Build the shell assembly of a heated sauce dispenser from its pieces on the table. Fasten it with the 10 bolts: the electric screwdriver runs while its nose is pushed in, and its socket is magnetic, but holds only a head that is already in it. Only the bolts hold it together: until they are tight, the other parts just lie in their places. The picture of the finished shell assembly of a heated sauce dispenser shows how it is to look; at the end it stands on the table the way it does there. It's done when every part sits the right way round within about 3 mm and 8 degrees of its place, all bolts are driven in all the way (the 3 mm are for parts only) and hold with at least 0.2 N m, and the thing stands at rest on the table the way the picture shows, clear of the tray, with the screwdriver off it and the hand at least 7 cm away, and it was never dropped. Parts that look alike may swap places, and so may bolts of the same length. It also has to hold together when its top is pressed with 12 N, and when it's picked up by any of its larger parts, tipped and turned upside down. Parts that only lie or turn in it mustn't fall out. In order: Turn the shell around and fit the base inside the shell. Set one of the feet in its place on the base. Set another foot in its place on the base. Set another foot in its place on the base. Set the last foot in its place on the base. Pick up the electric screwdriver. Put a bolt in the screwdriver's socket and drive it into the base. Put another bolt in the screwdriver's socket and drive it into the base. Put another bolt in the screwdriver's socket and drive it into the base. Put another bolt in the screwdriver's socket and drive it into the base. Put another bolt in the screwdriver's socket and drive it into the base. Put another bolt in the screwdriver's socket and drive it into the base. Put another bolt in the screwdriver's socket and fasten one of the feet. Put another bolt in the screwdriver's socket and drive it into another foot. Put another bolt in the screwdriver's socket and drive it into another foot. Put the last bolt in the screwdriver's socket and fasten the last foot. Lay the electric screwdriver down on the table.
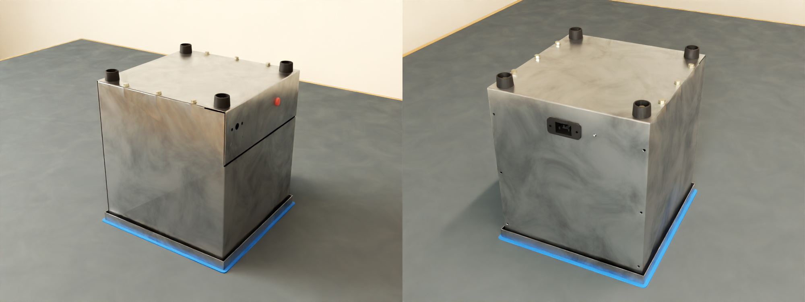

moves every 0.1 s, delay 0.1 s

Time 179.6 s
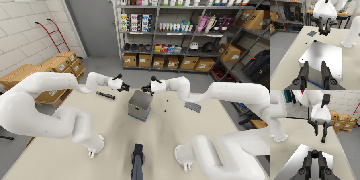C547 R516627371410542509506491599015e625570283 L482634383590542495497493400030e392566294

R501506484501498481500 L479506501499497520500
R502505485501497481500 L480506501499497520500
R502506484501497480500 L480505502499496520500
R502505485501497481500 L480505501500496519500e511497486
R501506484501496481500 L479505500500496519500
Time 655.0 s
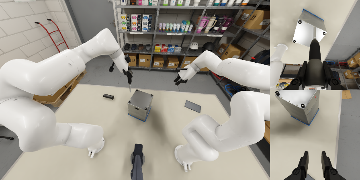C547 R588629396450586497494500600030e600563294 L488596380544590502497499600034e424561280

L453512512496499506500
L450512513495498510500
L449513514493497513500
L448511513493496514500
L449512513492496515500
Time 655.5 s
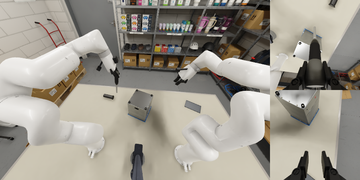C547 R588629396450586497494500600030e600563294 L460603386528596494492508599034e424560287

L448511513492496516500
L448513513492496517500
L449513512493496517500
L450515512493496517500
L451518511494496517500
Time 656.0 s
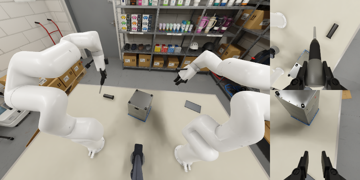C547 R588629396450586497494500600030e600563294 L436609392504599484482517597034e424560297

L450520510494496517500
L452523508495496518500
L454527506495496518500
L457530504496497518500
L458533502496497518500
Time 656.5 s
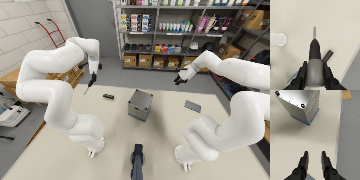C547 R588629396450586497494500600030e600563294 L409623396474593473468519593034e423561308

L460536500496497518500
L462536500496497518500
L463538499497497518500
L464540499497498518500
L464539499498498518500
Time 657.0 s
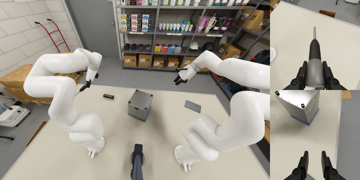C547 R588629396450586497494500600030e600563294 L391640396452580465459515590034e423562314

L465539499498498518500
L466539499498499518500
L468542498498499518500
L472544498499500516500
L476545499499500513500
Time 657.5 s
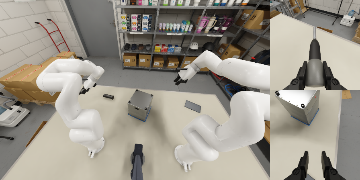C547 R588629396450586497494500600030e600563294 L373661395432561460452505588034e421567327

L480548499500500508500
L485550500500500504500e492521529
L490546500500500502500
L495541501500501501500
L498531501
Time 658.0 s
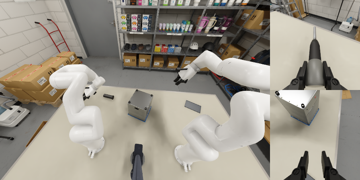C547 R588629396450586497494500600030e600563294 L364685394426553459452501588034e418577342

L498521500
L500509501
hold
hold
hold
hold
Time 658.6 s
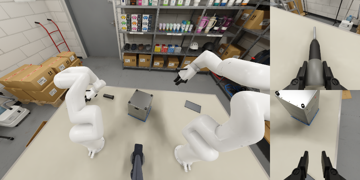C547 R588629396450586497494500600030e600563294 L364693395426554460452500588034e418582347

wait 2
L500501500500500501500
L500504500
L500505500
L500504500
L500503501
hold
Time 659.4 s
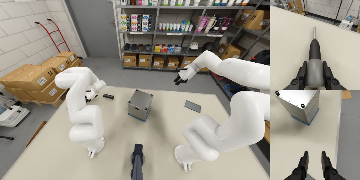C547 R588629396450586497494500600030e600563294 L364694395426553460452500588034e418583348

L500502500
hold
L501502500
L501502500
L500502500
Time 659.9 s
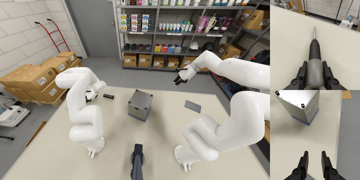C547 R588629396450586497494500600030e600563294 L364696395426553460452500588034e418583348

L500501500
L500501500
L500499500
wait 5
L500500500500500500522
hold
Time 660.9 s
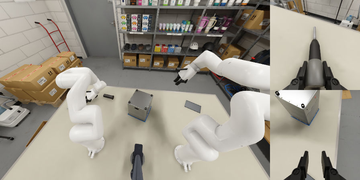C547 R588629396450586497494500600030e600563294 L364696395425553460452500588034e418584349

hold
hold
hold
hold
hold
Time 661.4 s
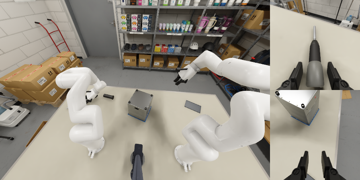C547 R588629396450586497494500600030e600563294 L364696395425553460452500588056e418584349

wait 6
L502499501
L504496502
L508492505
L511489506
L513485507
L514481507
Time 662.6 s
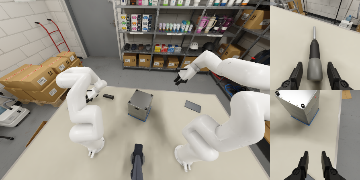C547 R588629396450586497494500600030e600563294 L367693396425553460453500588056e419583348

L512474508
L510470505
L505462503
L503459501
L501461500
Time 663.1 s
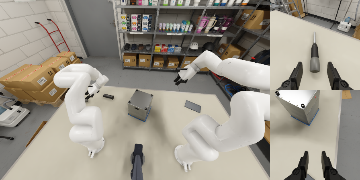C547 R588629396450586497494500600030e600563294 L372679399425553460453500588056e422577342

L500465500
L499473500
L500481500
L500492499
hold
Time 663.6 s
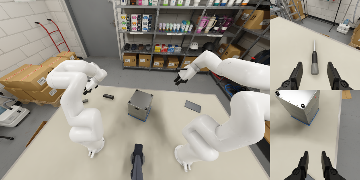C547 R588629396450586497494500600030e600563294 L372663399426553460453500588056e422572335

hold
hold
hold
hold
hold
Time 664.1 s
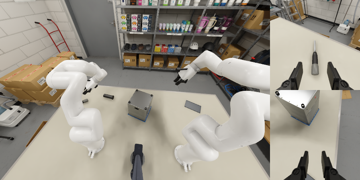C547 R588629396450586497494500600030e600563294 L372663399425553460452500588056e422572335

hold
hold
hold
hold
hold
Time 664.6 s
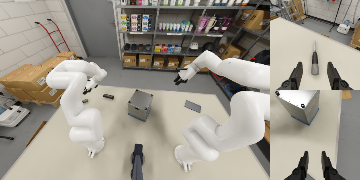C547 R588629396450586497494500600030e600563294 L372663399425553460452500588056e422572335

done
